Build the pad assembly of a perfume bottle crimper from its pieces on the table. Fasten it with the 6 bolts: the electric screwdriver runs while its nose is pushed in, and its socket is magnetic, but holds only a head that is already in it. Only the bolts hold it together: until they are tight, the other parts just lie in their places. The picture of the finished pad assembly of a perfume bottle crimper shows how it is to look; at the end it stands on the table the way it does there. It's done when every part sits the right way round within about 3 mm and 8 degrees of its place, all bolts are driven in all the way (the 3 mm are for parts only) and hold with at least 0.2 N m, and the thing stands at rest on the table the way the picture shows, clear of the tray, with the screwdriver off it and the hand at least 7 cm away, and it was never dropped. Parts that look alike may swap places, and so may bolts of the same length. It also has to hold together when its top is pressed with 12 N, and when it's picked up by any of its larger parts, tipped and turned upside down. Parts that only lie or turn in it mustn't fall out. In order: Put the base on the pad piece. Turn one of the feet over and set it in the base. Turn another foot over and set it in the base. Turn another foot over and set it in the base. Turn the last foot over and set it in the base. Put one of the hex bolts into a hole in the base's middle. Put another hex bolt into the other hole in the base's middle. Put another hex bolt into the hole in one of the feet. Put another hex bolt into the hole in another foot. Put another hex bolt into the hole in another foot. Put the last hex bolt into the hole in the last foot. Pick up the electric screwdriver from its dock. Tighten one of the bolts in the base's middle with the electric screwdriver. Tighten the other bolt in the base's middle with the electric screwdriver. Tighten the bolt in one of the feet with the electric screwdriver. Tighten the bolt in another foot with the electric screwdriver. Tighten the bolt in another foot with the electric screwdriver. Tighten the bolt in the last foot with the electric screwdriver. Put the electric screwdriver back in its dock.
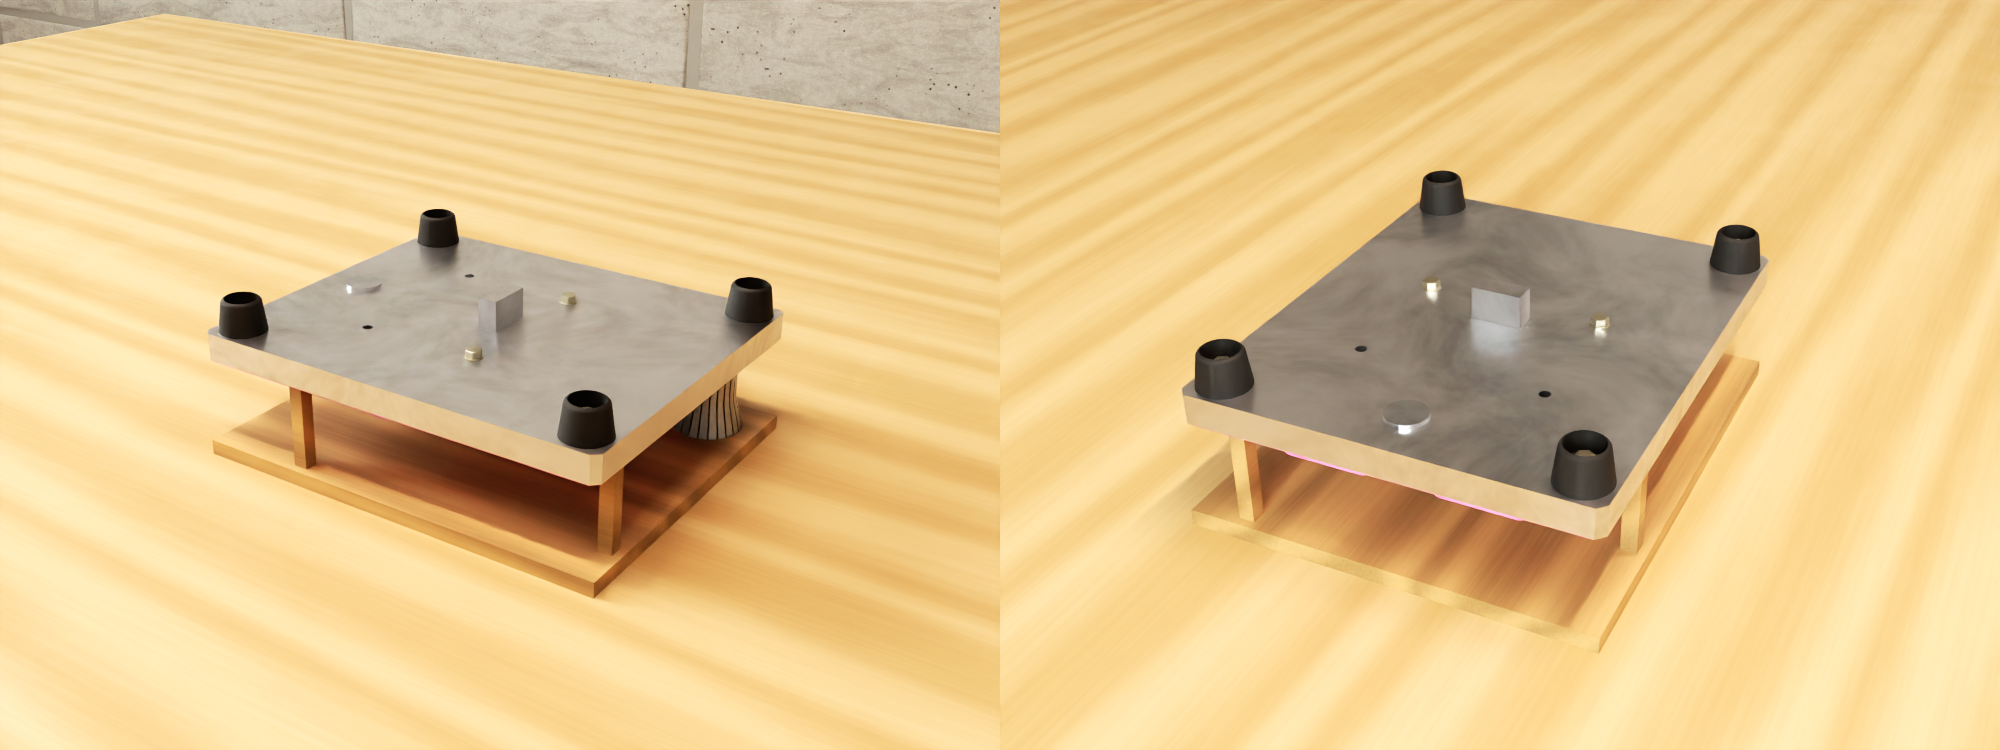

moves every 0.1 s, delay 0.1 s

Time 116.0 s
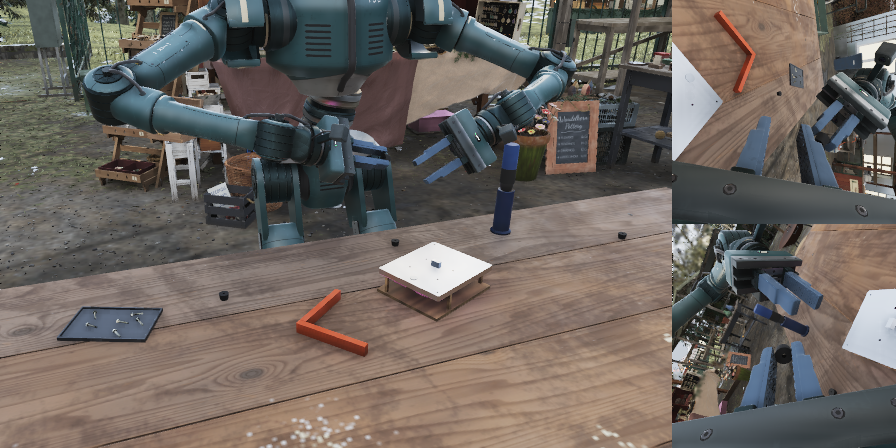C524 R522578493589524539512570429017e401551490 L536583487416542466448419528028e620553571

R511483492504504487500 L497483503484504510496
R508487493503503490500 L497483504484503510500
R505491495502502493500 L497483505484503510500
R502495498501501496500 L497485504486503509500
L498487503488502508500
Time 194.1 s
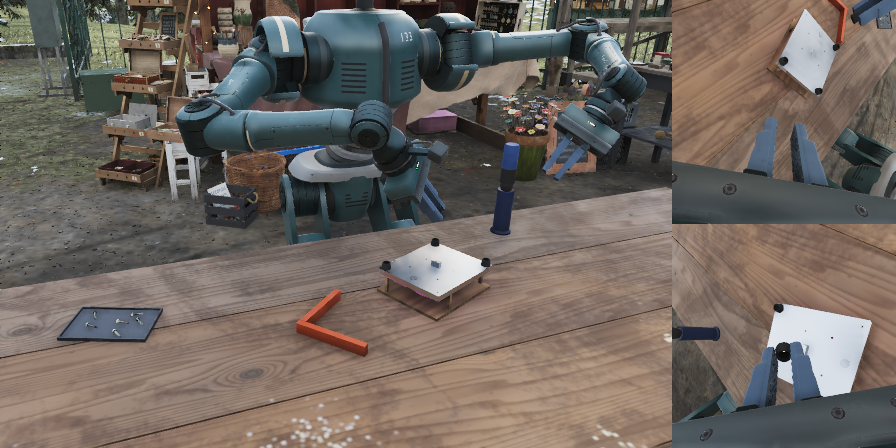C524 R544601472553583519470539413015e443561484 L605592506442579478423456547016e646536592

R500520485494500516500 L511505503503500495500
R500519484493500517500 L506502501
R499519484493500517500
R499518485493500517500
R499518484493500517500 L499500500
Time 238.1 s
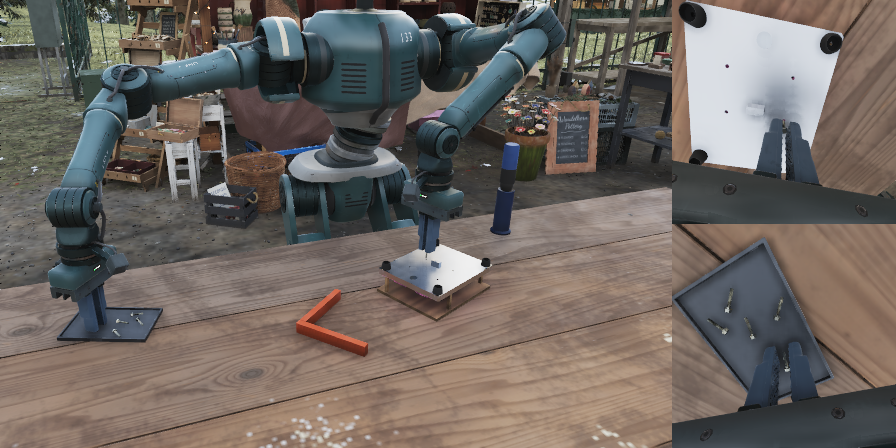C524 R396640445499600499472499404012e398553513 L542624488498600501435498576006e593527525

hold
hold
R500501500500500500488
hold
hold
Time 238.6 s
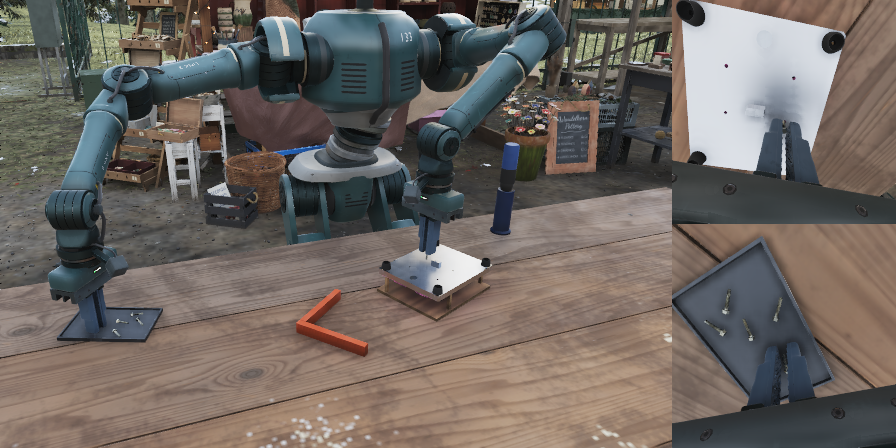C524 R396641445499600499472499404004e398553513 L542625488498600501435498576006e593527525

L500501499
hold
L500501500
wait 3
L499501500
hold
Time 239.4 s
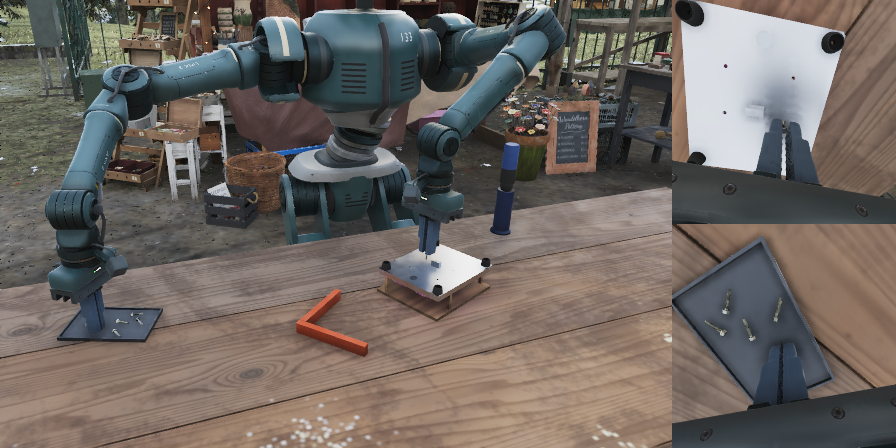C524 R396641445499600499472499404001e398553513 L542625488498600501435498576006e593527525

hold
L500500499
hold
L500501500
hold
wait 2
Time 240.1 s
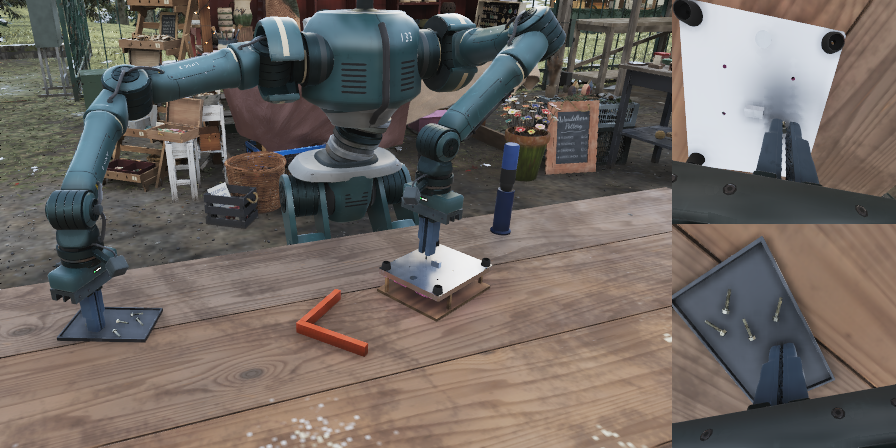C524 R396641445499600499472499404001e398553513 L542626488498600501435498576006e593527525

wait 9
R501495500 L500501500
R501484501 L500503500
R504470502500502499500 L500504500
R508461503501505499500 L500504500500500500514
R517466505503510498500 L500503500500500500508
R526480507505515497500
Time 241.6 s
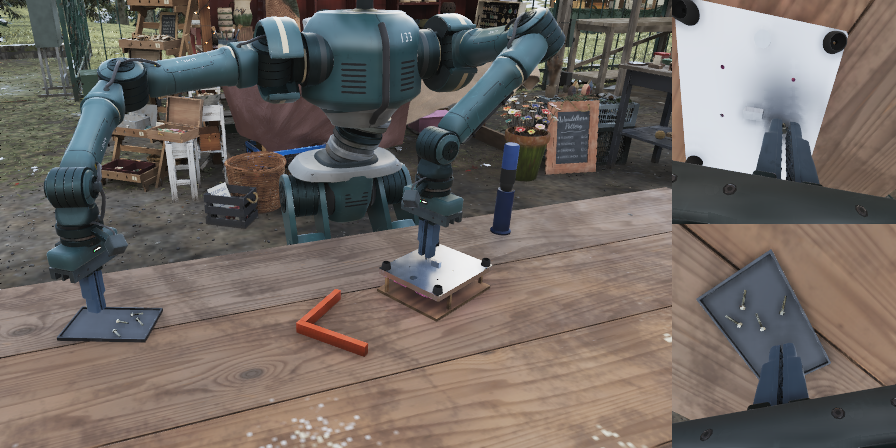C524 R398630446500600500468499405001e395550517 L542627488498600501435498576010e593528525

R530489508506517496500
R531493508506517496500 L500500500
R531494508506518496500
R531495508506518496500
R532495509506517496500 L500494500
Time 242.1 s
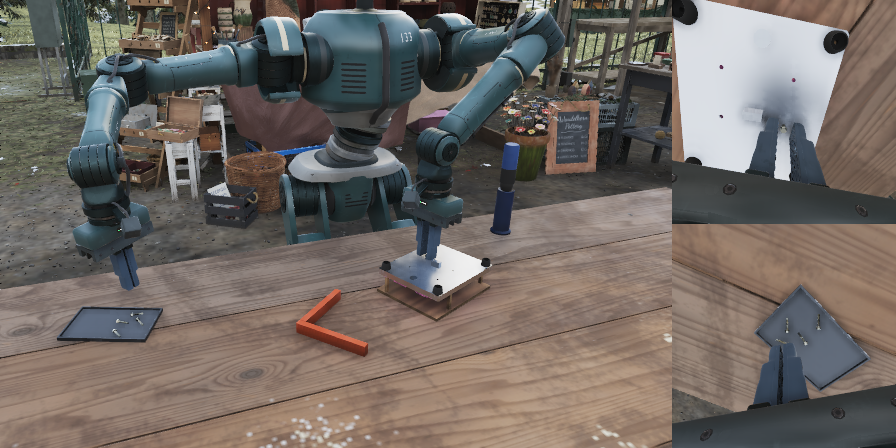C524 R413622450507599508441511420001e395549517 L542628488498600501435498576014e593529524

R533495509505517497500 L501485499
R533495508505518497500 L499476498500498503500
R533496508505518496500 L495470496499496506500
R533496508506518496500 L492470494498493510500
R532495508506518496500 L489476493498491513500
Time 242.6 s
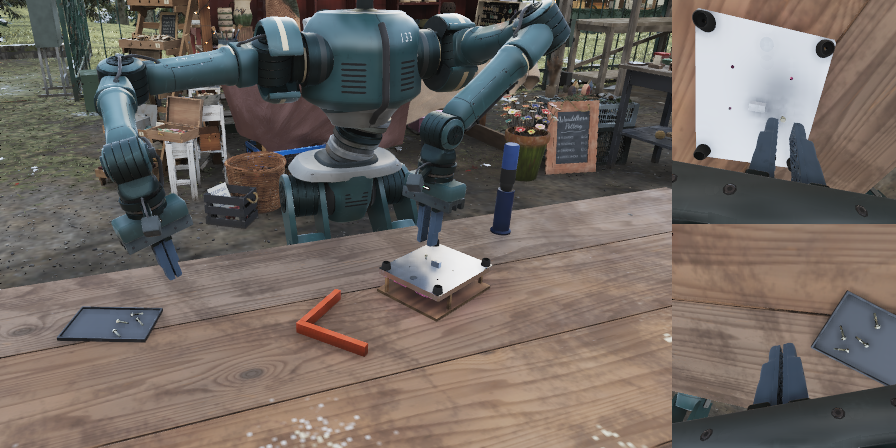C524 R431620454518597514420522445001e396549516 L541618487493600500433496574014e596524527

R532495507505517496500 L489480493498490514500
R532495507505517496500 L489481492499490514504
R532494507506518496500 L489480491498490514500
R532493507506518496500 L490480492498490514500
R532494507506517497500 L491480493498490514497
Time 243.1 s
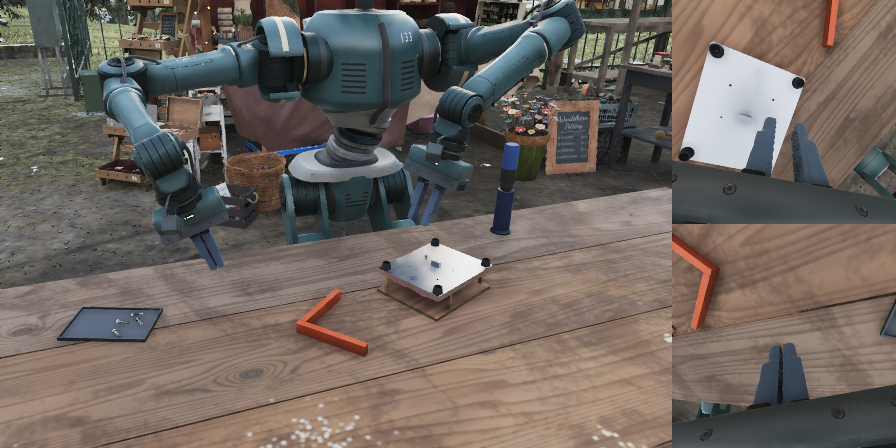C524 R449617458530594516408533477001e397550514 L535606482469595493424480561018e605523531

R532494508507517497500e504498495 L491481492498490514500
R532495508508516498500 L492483492498491512500
R532496508510515498500 L493486494498493510500
R531496508511515498500 L494491496499495508500
R531495508511515499500 L496493496500496506500
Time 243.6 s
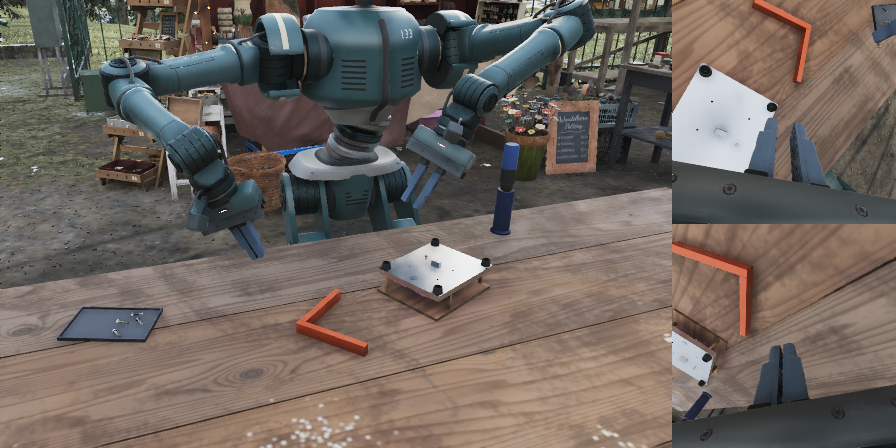C524 R466614462539590519408538511001e399550511 L530596479450585483421463549015e612524535

R531494508512514499500 L497496498500498503504
R531494508512514499500 L499498499
R531494508512515499500e509500489
R533493509512515498500 L500500500500500500497
R532493508511514498500
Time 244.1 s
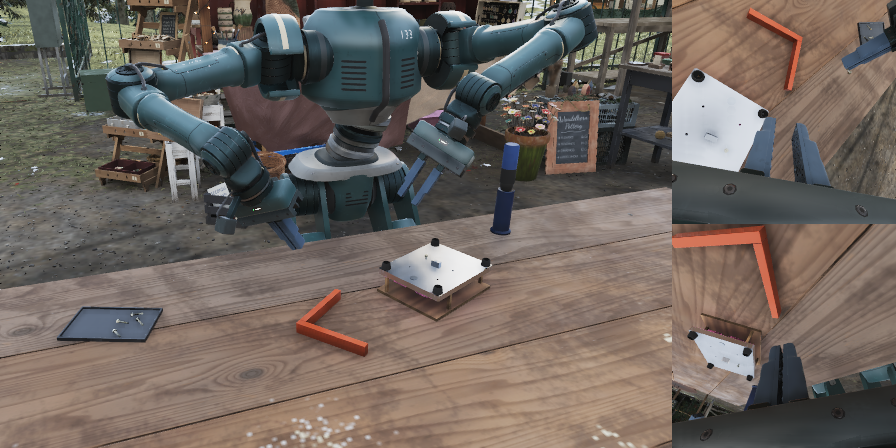C524 R483611467547584526417533544001e404551505 L529594477446582481421459546019e613525536

R531494508511514499500
R531495508512515499500
R531495507512515499500
R531494507512515499500
R531494507512514499500
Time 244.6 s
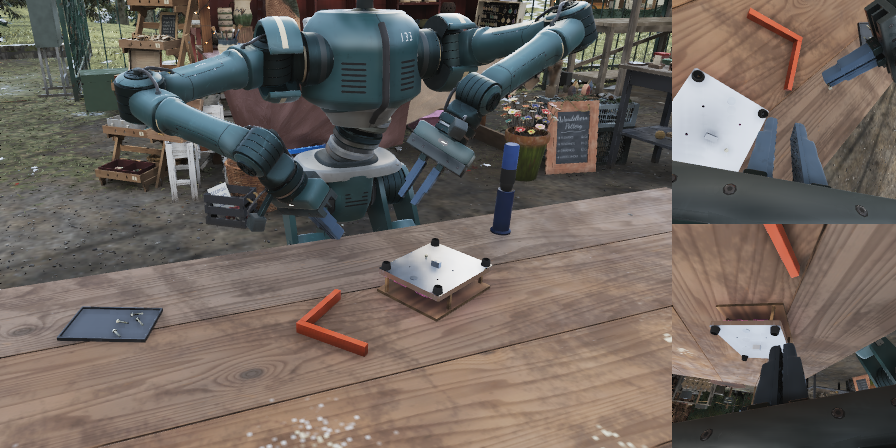C524 R501608471557577529433522571001e409553500 L529594478446582481421459546016e613525536

R531495507511514498500
R531495507511514498500
R528495506510513499500
R524496505509511499500
R518497504507509499500
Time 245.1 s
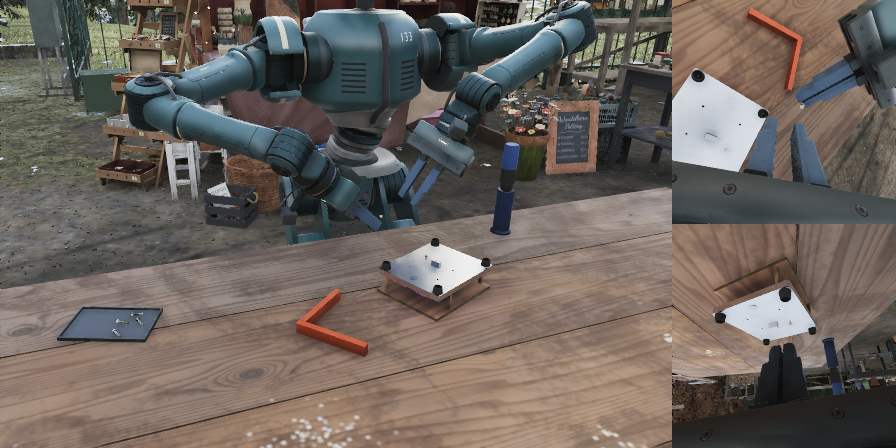C524 R517605474566569529455507589001e415555495 L529594478446582481421459546016e613525536

R513498504505506500500
R507498502502503500500
R503499501
hold
hold
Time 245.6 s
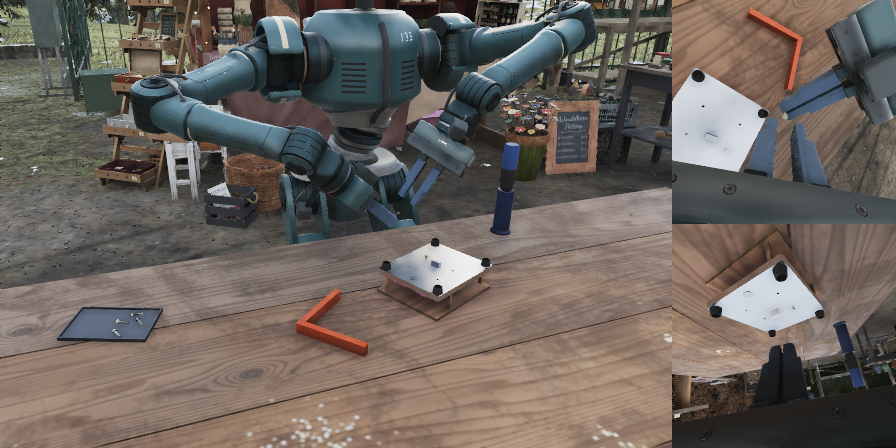C524 R523604476570566527464500593001e418555494 L529594478446582481421459546016e613525536

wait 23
L499502499
L495506498
L493510497
L493511497500500501500
L494510498
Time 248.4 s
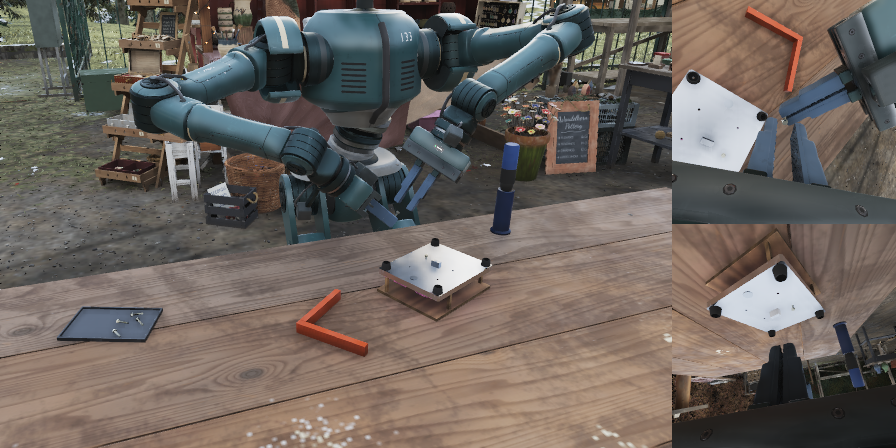C524 R523604476570566527464500593001e418555494 L527597477446582481422459546016e611526534

L495507499
L496504499e495498497
L498502499
hold
hold
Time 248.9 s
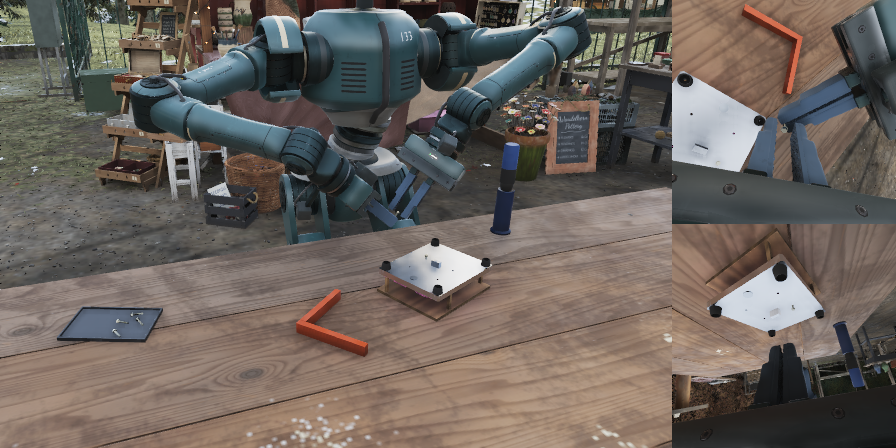C524 R523604476570566527464500593001e418555494 L525600476445581481422458546016e609528532

L501500500500500500484
hold
L500500500
hold
hold
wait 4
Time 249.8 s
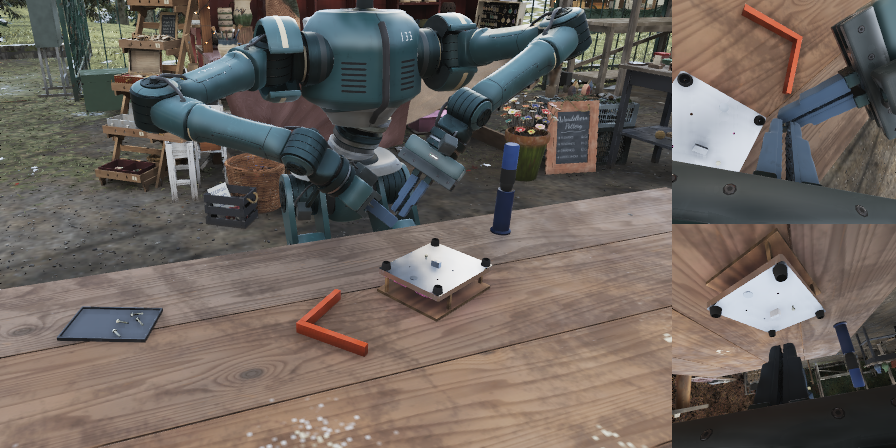C524 R524604476570566527464500593001e418555494 L525600476445581481422458546006e609528532

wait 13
R500500500501500500514
hold
R499500500500500500500
hold
R495502498 L503496501500501499500
R486507494499499500500 L509491503500501498500
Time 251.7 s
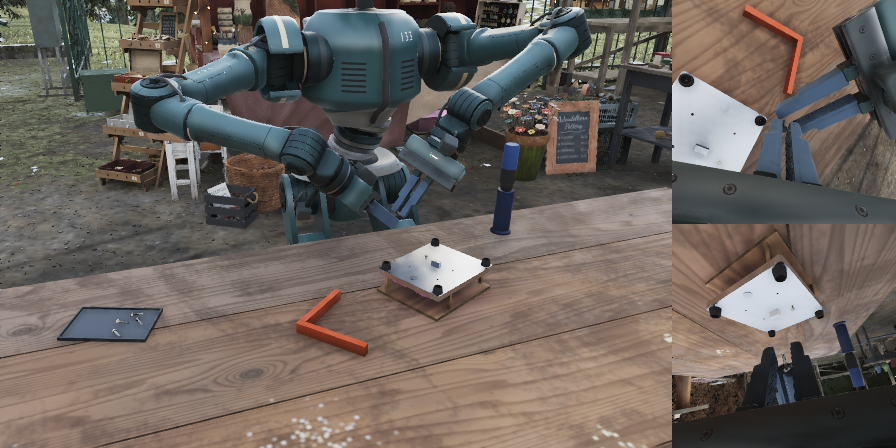C524 R523604476570566527464500593015e418555494 L525600476445581481422458546006e609528532

R476509492496496501500 L515493503501503495500
R470508492492491502500 L517505502502507490500
R467507492489487502500 L519514501502510487500
R468507492488486502500 L520518500502510486500
R469507493488486503500 L521519500502510485500
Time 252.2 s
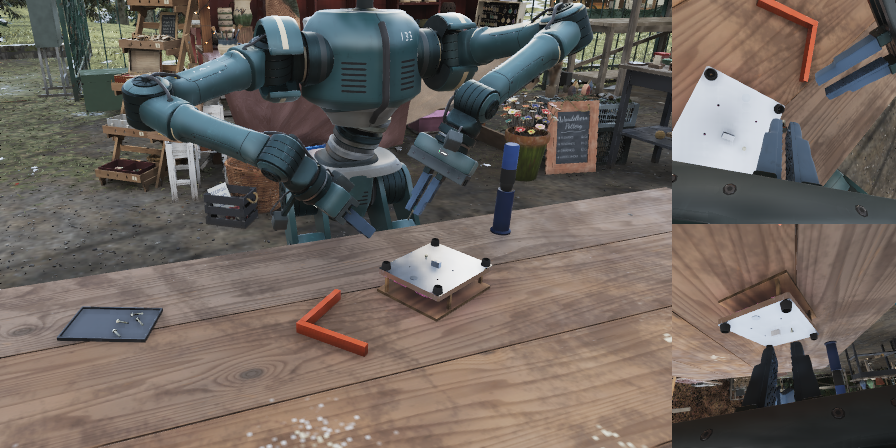C524 R509608472564572528450510586015e411555499 L534602477457590488422470555006e609526533

R469507493488486503500 L521519500502510485500
R468507492488486503500 L522518500502510484500
R468508492488485503500 L522517499502510484500
R469507492488485503500e492493507 L520516499502510485500
R468507491488486503500 L520517499502510486500
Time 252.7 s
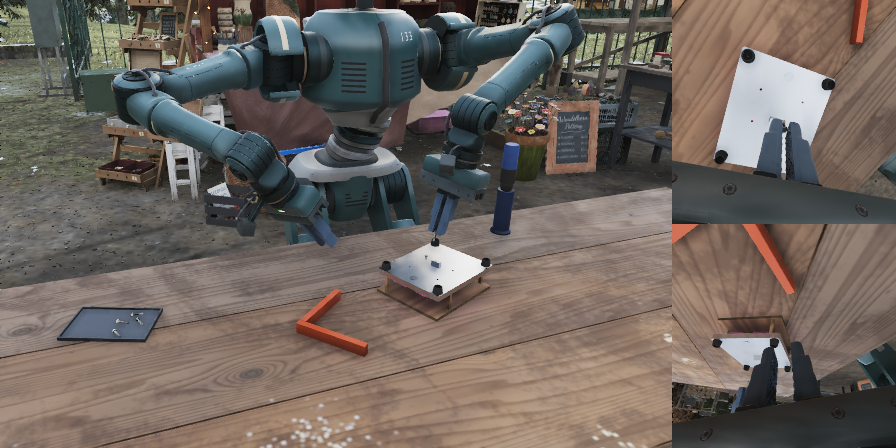C524 R492612468552581527428525565015e406553503 L546611477483599497428489568006e602526529

R468506491488486503500 L517518499501508488500
R468507491488486503500 L512519499501506492500
R468506491488486503500 L507518499500504495500
R468506491488485503500 L503515499
R467506492489485503503 L500510500500500499500
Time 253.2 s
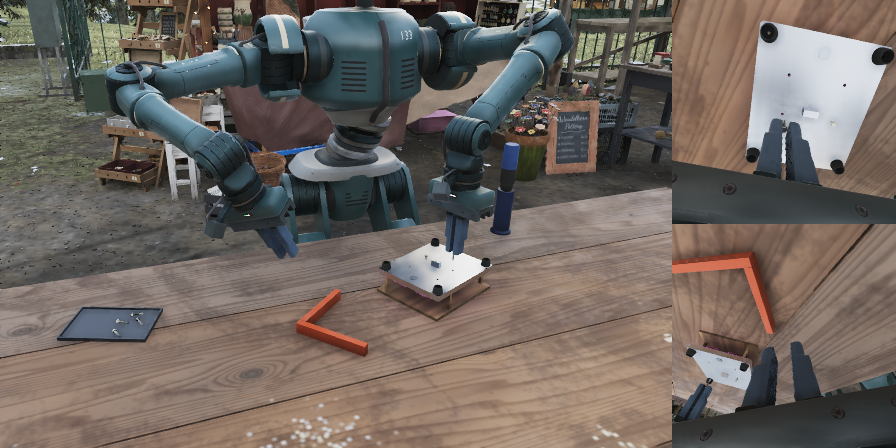C524 R476615464542588521414532541015e402551507 L552620476499600500435499576006e598529526

R467506492490484503500
R468506491491484504496 L500500500
R468506491493483505500
R468506491494483505500
R469506492494483505500
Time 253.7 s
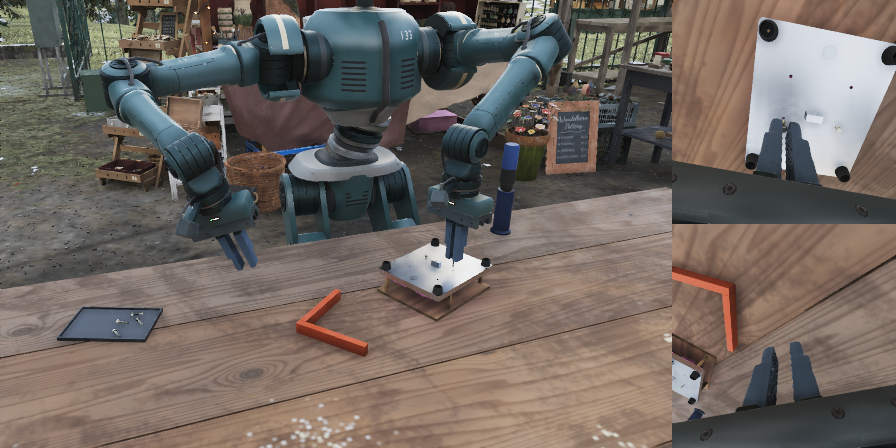C524 R458618459531594515405530507014e399550511 L553623476500600500435500576006e597531525

R468506492494483505500
R467507492494482506500
R467507492494483506503
R468506493494483505500
R468505492494483505497
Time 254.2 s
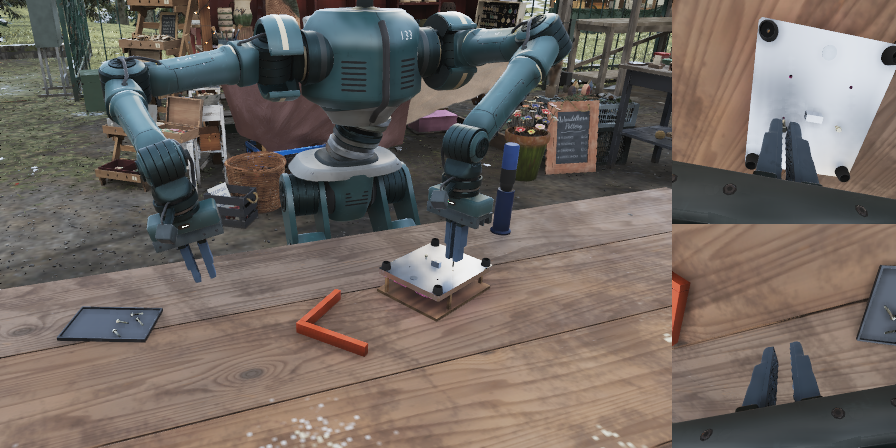C524 R440622455516598513406519473014e397550513 L553623476500600500435500576006e597530525

R468505491494482505500
R467505491494483505500
R467505492494483505500
R470508492495484505500
R475514492495486504500
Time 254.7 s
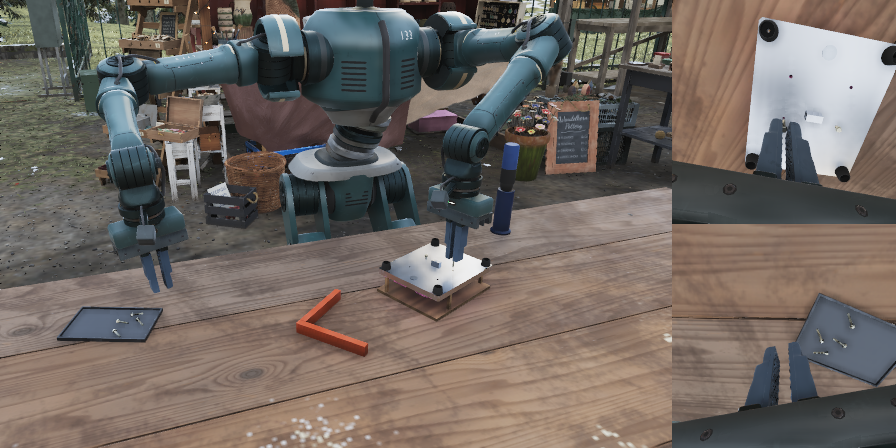C524 R421625450503600504421505440011e395549516 L553623476500600500435500576006e597530525

R482520493496490503500
R489526496498495502500
R496526498499498501500
R499520500
R499512501
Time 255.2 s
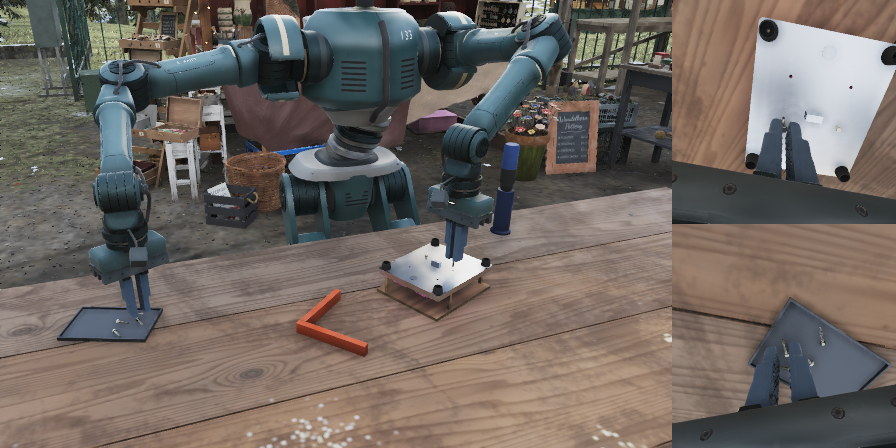C524 R414636448499600500429500430011e397551515 L553623476500600500435500576006e597530525

R500505500
hold
hold
hold
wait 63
L500502500501500500500
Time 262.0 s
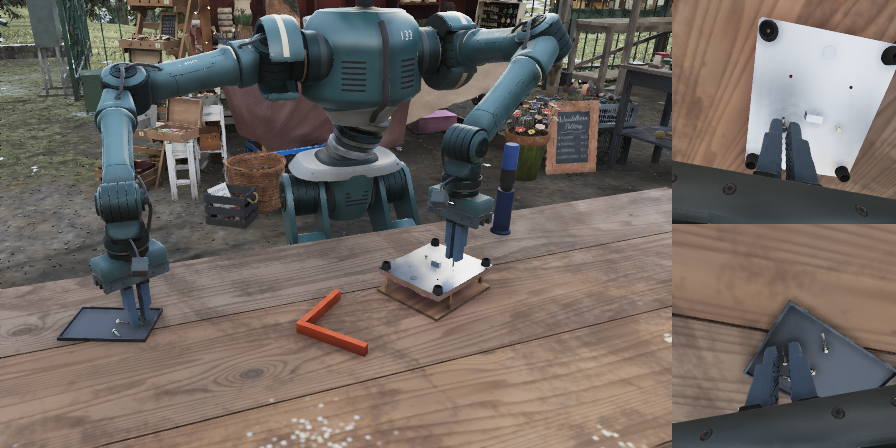C524 R414639448499600500429499430011e397552514 L553623476500600500435500576006e597530525

L500505500502500499500
L500506500
L501504499
L501502499
hold
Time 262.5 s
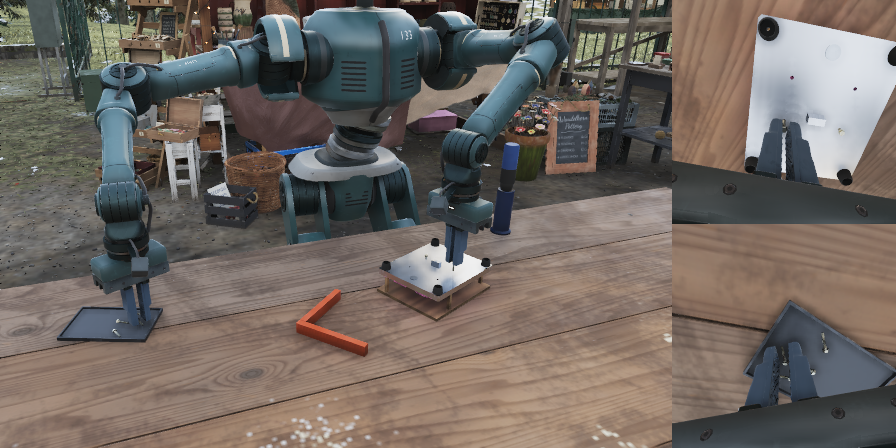C524 R414639448499600500429499430011e397552514 L553625476501600502435499576006e596532525

hold
L501500501
hold
L500501500
hold
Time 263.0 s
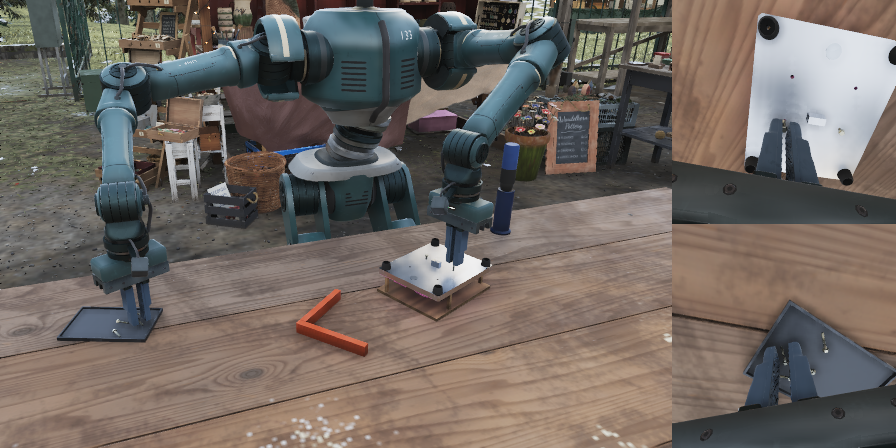C524 R414639448499600500429499430011e397552514 L553625476501600502435499576006e596532525

hold
hold
hold
L500501500
hold
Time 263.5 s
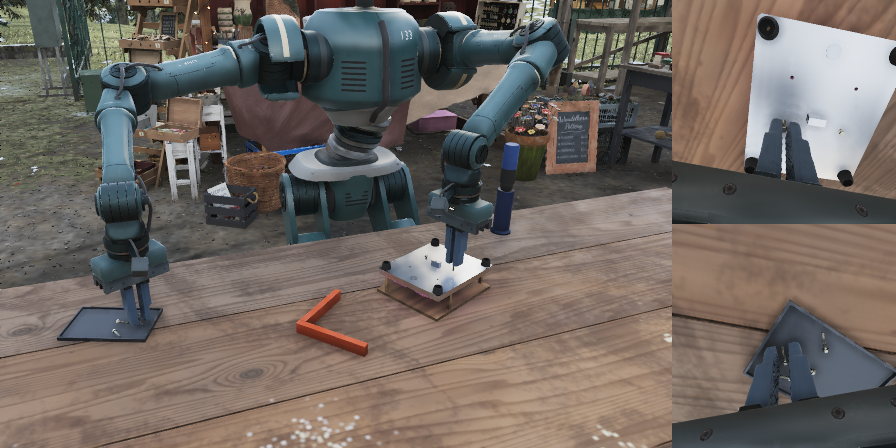C524 R414639448499600500429499430011e397552514 L553625476501600502435499576006e596533525

hold
hold
hold
hold
hold
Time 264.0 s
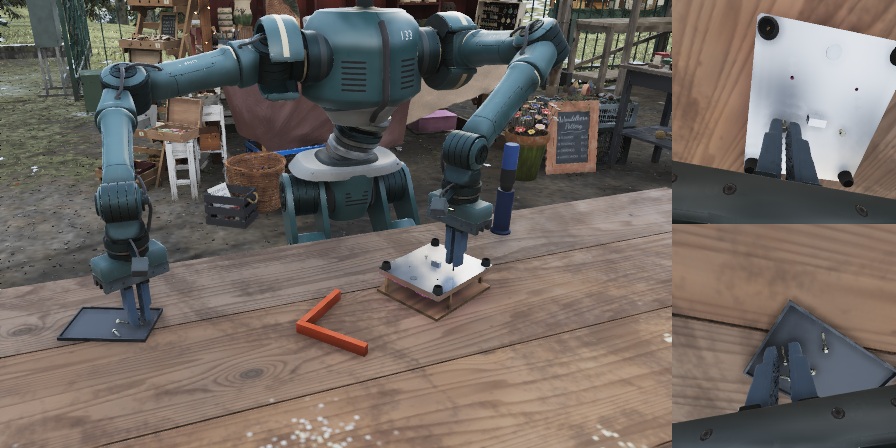C524 R414639448499600500429499430011e397552514 L553625476501600502435499576006e596533525

hold
hold
hold
hold
hold
hold
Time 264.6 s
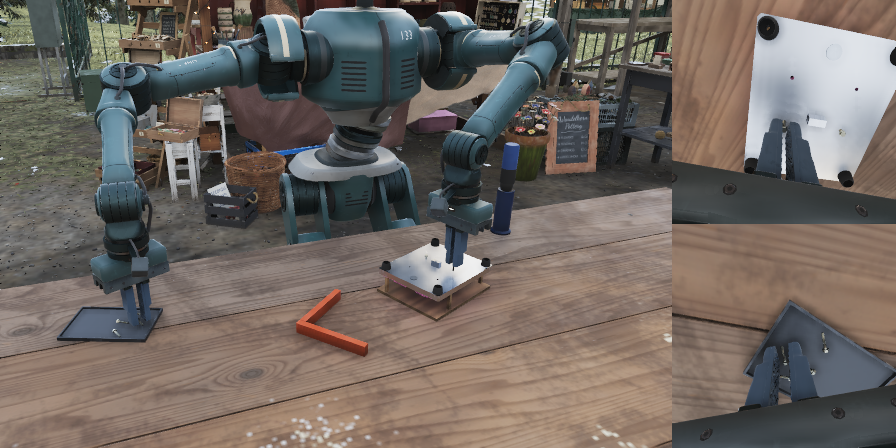C524 R414639448499600500429499430011e397552514 L553625476501600502435499576006e596533525

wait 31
R500502500
R501504499
R501505499
hold
R500502501
R501502501
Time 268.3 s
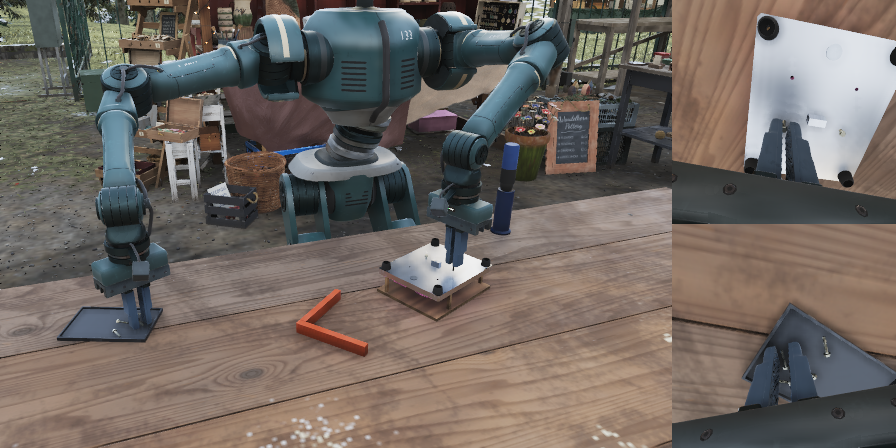C524 R414640447499600500429499430011e398553513 L553625476501600502435499576006e596533525

hold
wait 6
R500501500
R500501500500499501488
R500501500
R500501499500500500500
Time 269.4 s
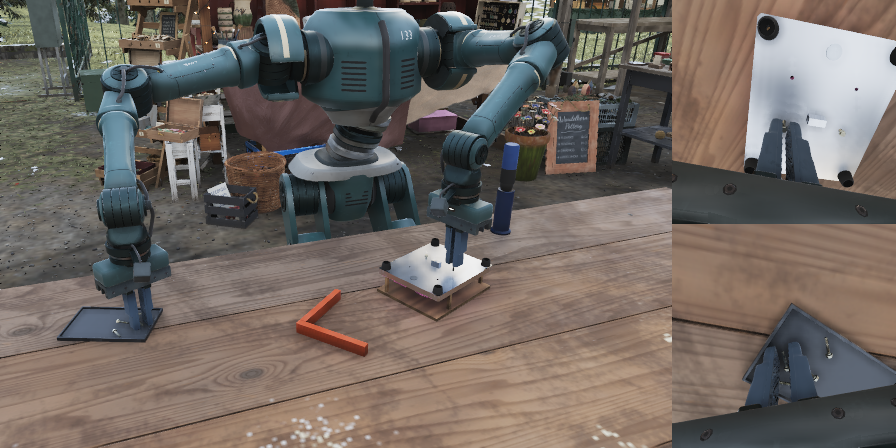C524 R414641448499600500429499430009e398553513 L553625476501600502435499576006e596533525

hold
R500501500
hold
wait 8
R500493501 L500501500
R500483501 L499503500
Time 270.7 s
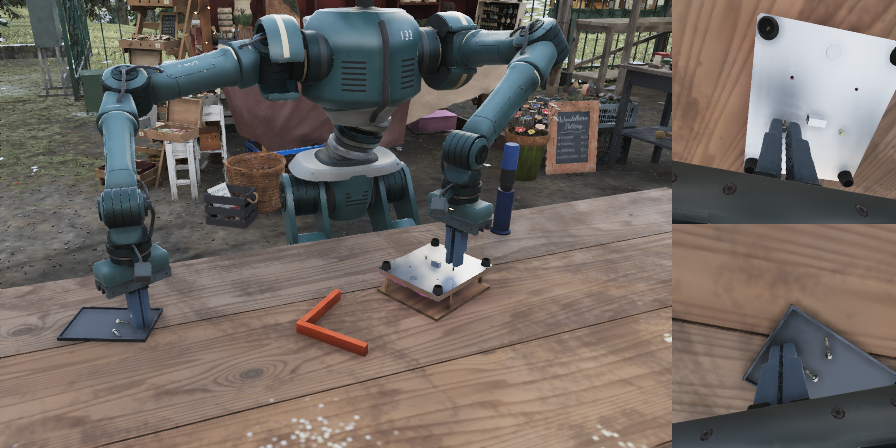C524 R414641448498600500429499429001e397553514 L553625476501600502435499576006e596533525

R504470501501502499500 L499504500
R511460503502505498500 L500505500500500500514
R520465506503510497500 L500504500500500501508
R528479508505514496500
R532489508506516495500
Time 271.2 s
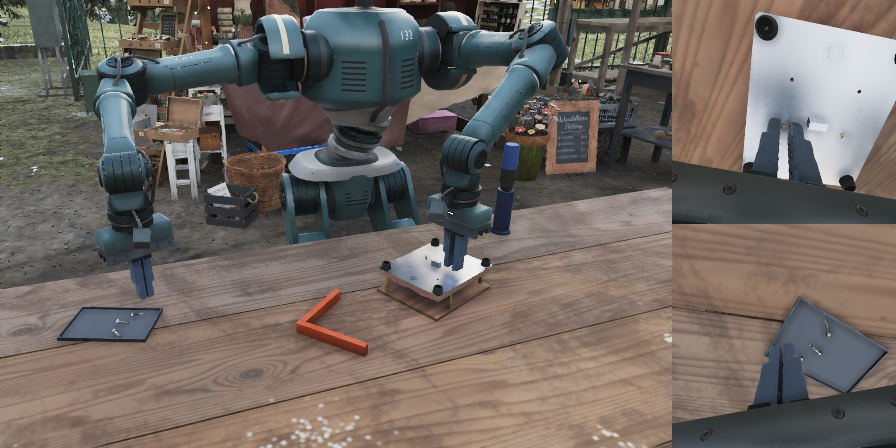C524 R419626449501600502424502435001e395549517 L553627476500600502435499576014e596534524

R532492508506517495500e504498493
R533494509506517495500
R533494509506517495500
R533495509506517495500 L500493500
R533495509506517495500 L499482500
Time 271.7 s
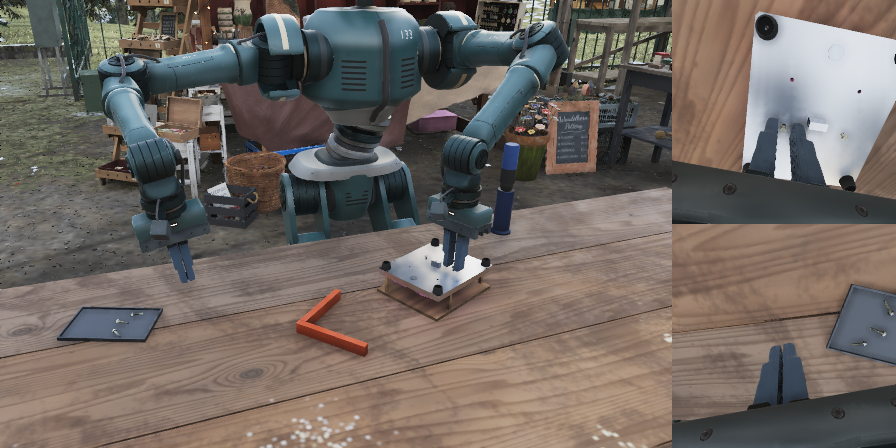C524 R436621454512599511408515463001e397549514 L553627476500600502435498576014e596534524

R532495509506516495500 L495474500500498503500
R532494510506516495500 L490470501499495507500
R532493509506517495500 L486472502498492511500
R533493508505517495500 L482477501497490513500
R533494508506517495500 L481481501498490514500
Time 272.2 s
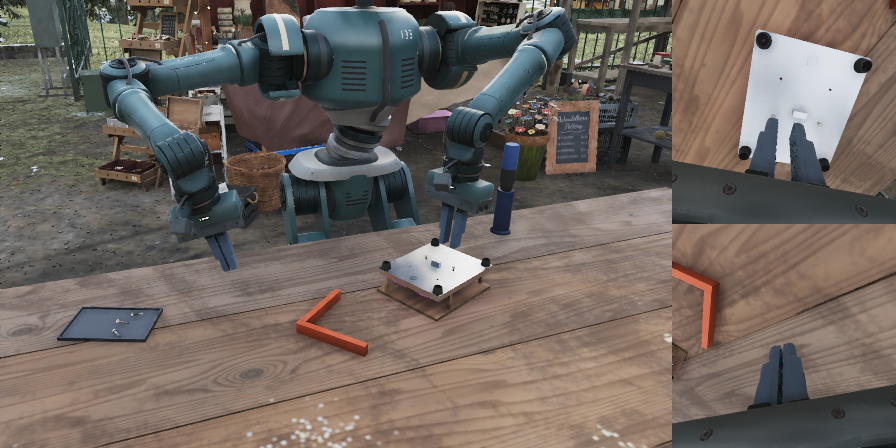C524 R454618459525595516404526496001e399550512 L549614477491600500431493572014e600527528

R532495508506517495500 L481481502498490515504e514495509
R533494509507516495500e504498494 L480481502497490515500
R534493509509515496500 L480480501497490515500
R535492508511515497500 L480479501498490515497
R533493508511514497500 L481481501498491514500
